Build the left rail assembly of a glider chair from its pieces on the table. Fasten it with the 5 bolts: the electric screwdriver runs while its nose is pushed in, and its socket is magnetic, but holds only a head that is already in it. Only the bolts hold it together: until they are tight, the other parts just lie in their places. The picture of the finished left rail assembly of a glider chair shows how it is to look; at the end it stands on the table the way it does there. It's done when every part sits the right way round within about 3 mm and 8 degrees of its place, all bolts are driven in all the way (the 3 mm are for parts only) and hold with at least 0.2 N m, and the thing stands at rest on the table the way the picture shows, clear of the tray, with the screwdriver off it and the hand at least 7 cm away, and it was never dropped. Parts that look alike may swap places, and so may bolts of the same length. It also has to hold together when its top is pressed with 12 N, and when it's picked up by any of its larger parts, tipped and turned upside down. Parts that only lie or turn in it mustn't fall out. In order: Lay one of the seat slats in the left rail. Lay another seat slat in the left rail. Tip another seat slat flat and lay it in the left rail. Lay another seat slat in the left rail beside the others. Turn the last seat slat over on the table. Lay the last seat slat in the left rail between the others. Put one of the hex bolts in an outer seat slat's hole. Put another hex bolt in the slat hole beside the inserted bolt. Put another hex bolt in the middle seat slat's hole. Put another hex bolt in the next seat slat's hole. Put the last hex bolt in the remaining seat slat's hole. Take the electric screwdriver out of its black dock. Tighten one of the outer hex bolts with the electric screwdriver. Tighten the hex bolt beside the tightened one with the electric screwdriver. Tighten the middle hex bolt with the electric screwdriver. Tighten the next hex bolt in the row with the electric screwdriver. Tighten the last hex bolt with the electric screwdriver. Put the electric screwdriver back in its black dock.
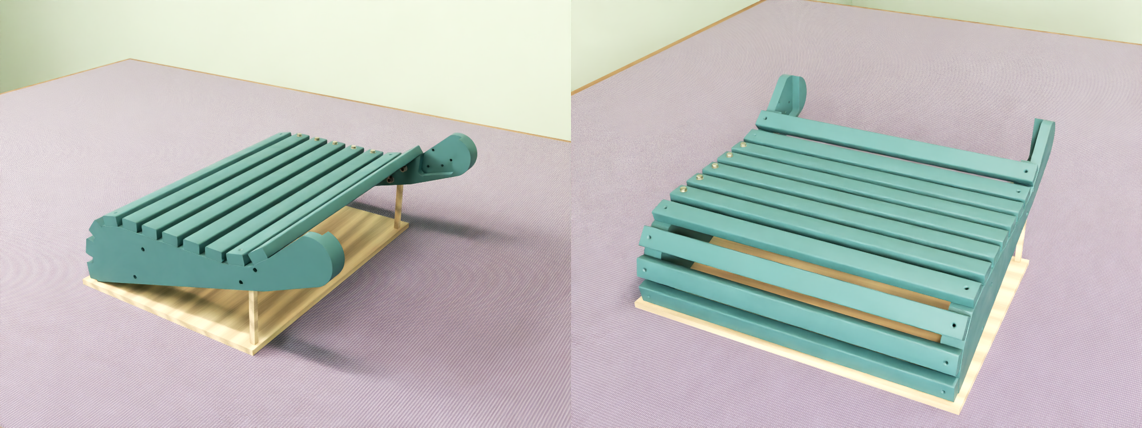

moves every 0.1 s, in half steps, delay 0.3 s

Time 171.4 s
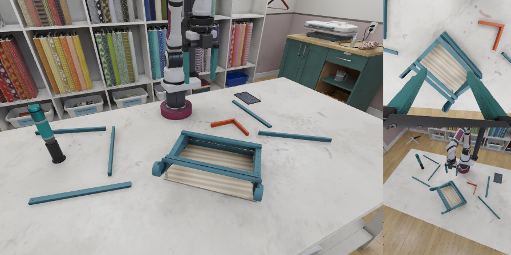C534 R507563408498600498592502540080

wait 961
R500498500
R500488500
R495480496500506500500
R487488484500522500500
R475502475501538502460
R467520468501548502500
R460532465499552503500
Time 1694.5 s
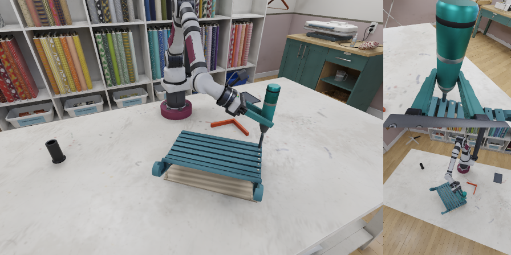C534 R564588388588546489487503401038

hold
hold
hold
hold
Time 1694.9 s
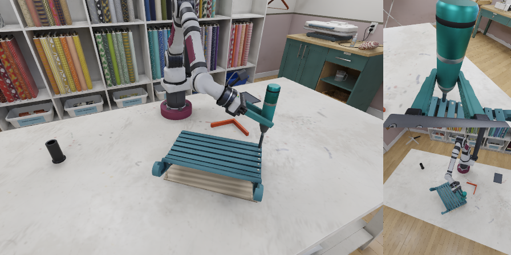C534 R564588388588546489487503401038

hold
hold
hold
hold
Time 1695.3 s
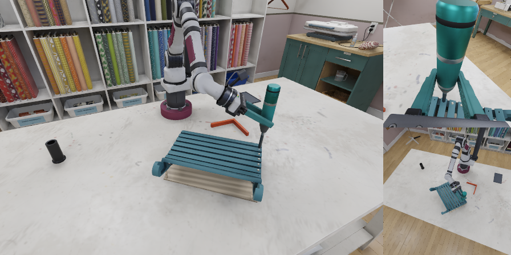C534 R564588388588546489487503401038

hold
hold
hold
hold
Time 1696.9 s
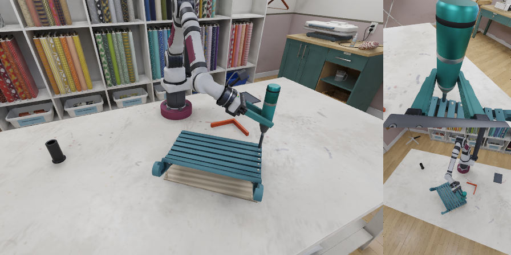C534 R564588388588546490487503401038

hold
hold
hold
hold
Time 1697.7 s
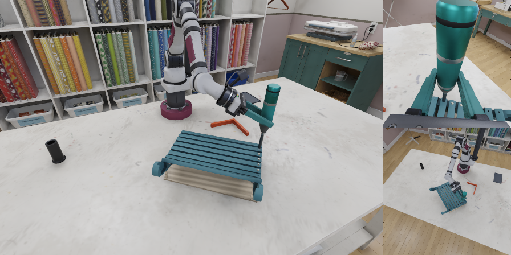C534 R564588388588546490487503401038

hold
hold
hold
hold
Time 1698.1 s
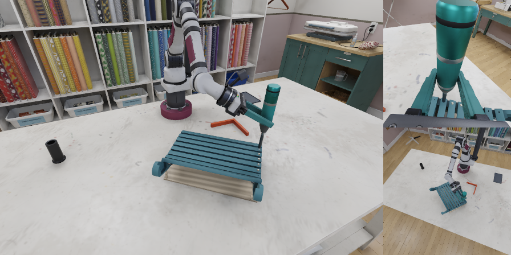C534 R564588388588546490487503401038

hold
hold
hold
hold
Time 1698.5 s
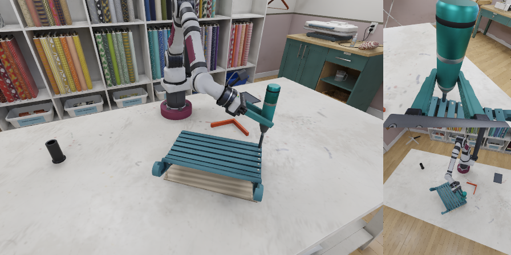C534 R564588388588546490487503401038

hold
hold
hold
hold
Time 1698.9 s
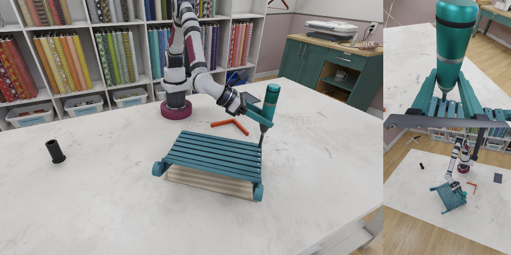C534 R564588388588546490487503401038

hold
hold
hold
hold
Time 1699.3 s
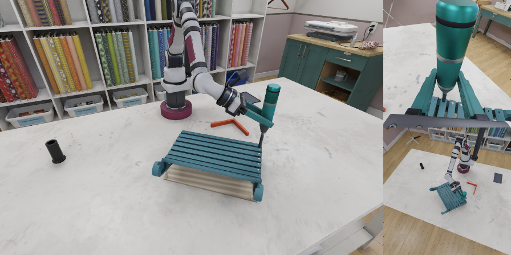C534 R564588388588546490487503401038

hold
hold
hold
hold
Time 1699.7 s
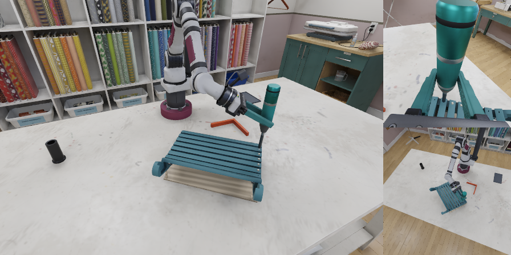C534 R564588388588546490487503401038

hold
hold
hold
hold
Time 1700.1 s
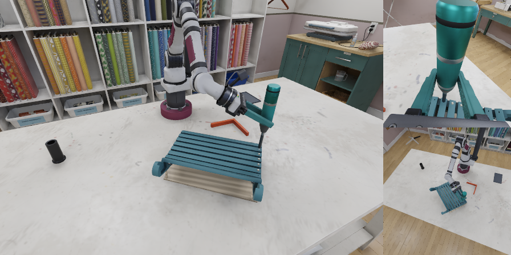C534 R564588388588546490487503401038

hold
hold
hold
hold
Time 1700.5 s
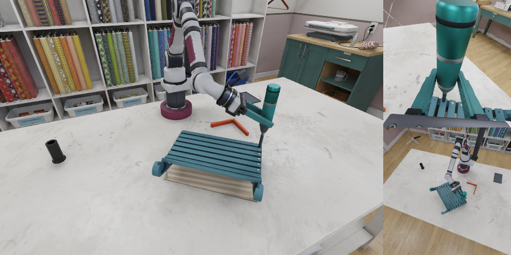C534 R564588388588546490487503401038

hold
hold
hold
hold
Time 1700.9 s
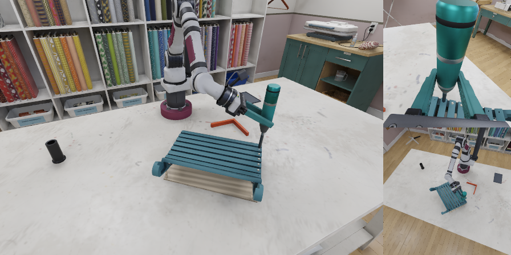C534 R564588388588546490487503401038

hold
hold
hold
hold
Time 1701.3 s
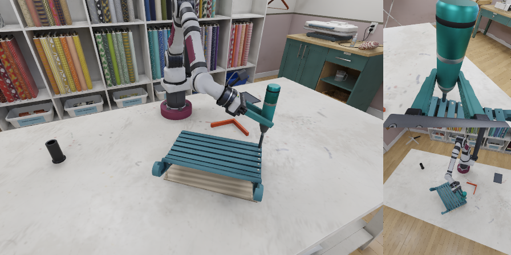C534 R564588388588546490487503401038

hold
hold
hold
hold
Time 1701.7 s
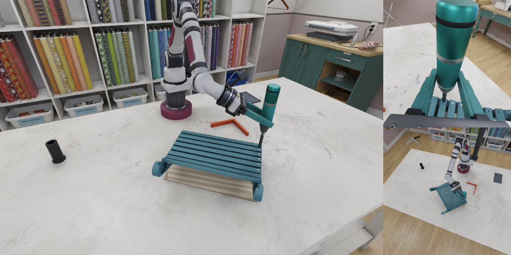C534 R564588388588546490487503401038

hold
hold
R500498500
hold
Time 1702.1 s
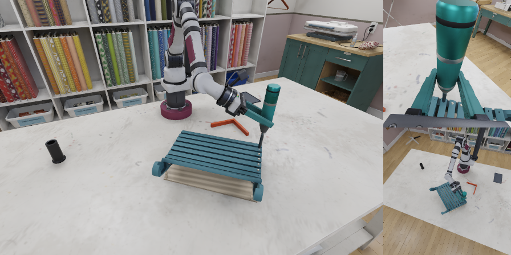C534 R564588388588546490487503401038

hold
R500498500
hold
hold
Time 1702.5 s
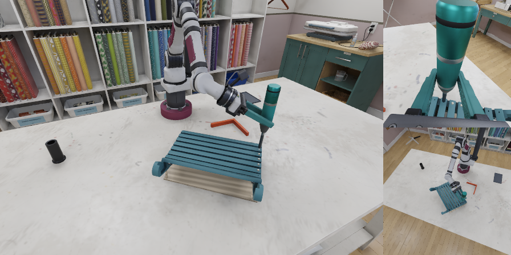C534 R564588388588547490487503401038

R500498500
hold
hold
hold
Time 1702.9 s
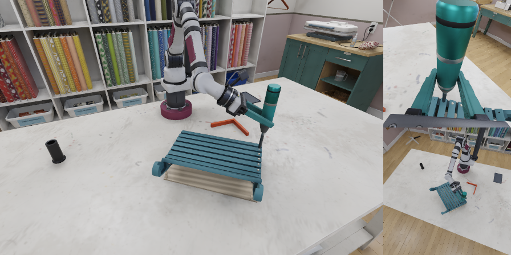C534 R564589388588547490487503401038

hold
hold
hold
hold
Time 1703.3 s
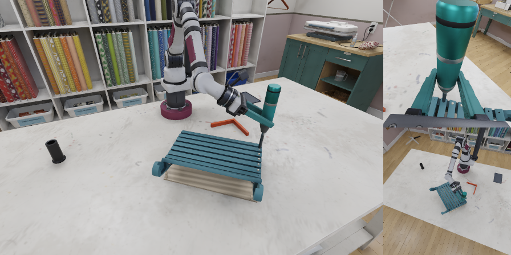C534 R564589388588547490487503401038

hold
hold
hold
hold
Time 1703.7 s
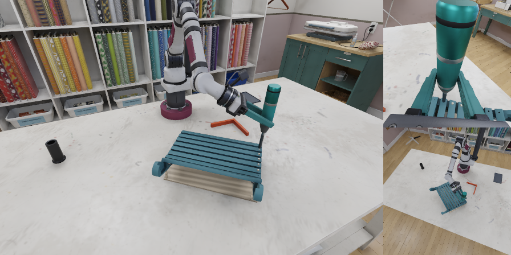C534 R564589388588547490487503401038

hold
hold
hold
hold
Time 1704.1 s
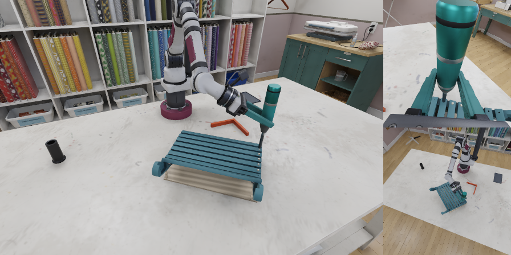C534 R564589388588547490487503401038

hold
hold
hold
hold
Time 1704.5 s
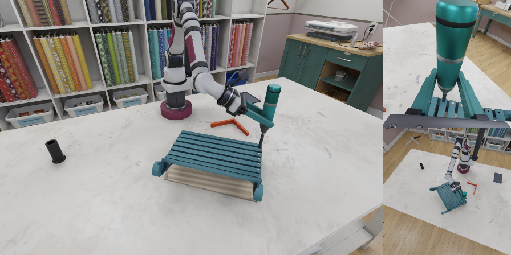C534 R564589388588547490487503401038

hold
hold
hold
hold
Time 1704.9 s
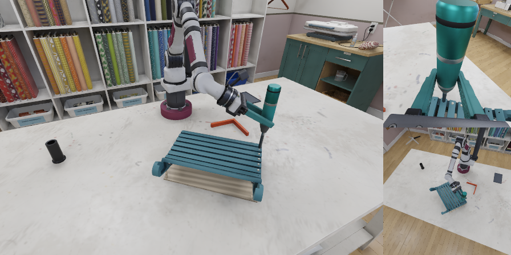C534 R564589388588547490487503401038

hold
hold
hold
hold
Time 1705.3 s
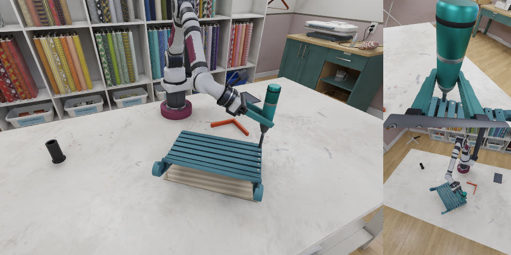C534 R564589388588547490487503401038

hold
hold
hold
hold
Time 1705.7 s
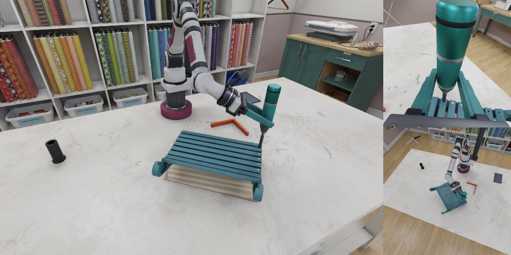C534 R564589388588547490487503401038

hold
hold
hold
hold
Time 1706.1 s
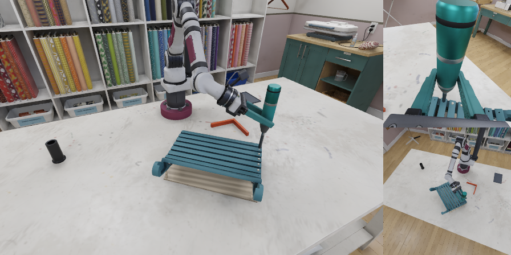C534 R564589388588547490487503401038

hold
hold
hold
hold
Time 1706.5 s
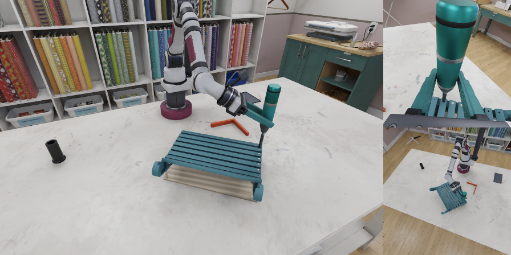C534 R564589388588547490487503401038

R500500500
R500502500
R500504500
hold
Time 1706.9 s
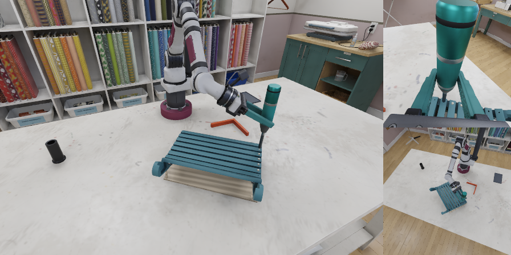C534 R564589388588547490487503401038

R500504500
R500506500
hold
hold
